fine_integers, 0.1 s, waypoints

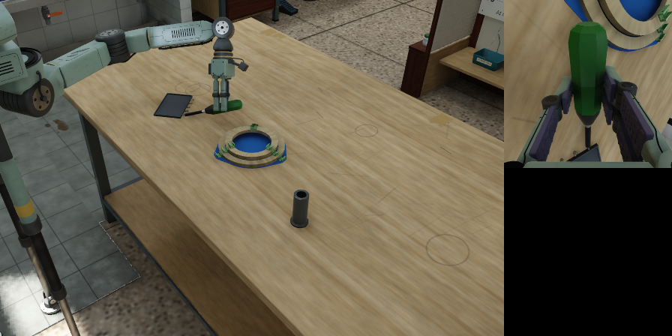R 781 -141 58, -32 -37 -87, -78 -43 46, 33. Base. Camera -43 -1311 927, 49 61 -62, 78 -63 0
78089,-14066,5753,22991,-12966,-1341,3329,0,0,0

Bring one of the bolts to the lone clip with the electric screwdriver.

78118,-14075,5811,22998,-12978,-1404,1966,-1,7,2
